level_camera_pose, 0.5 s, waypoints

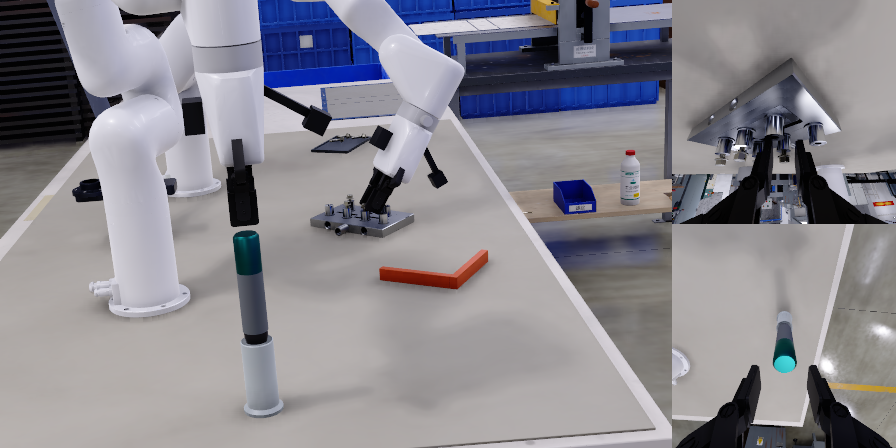R -131 323 1148, 0 100 0, 12 0 -99, 50. L 32 532 1837, -53 83 -17, 27 -3 -96, 23. Camera 588, -2 30 95, 100 7 0
R467581537500600500512500401050 L508633709447583483527497404023

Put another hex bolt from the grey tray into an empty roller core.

L508625713447583484531501405020
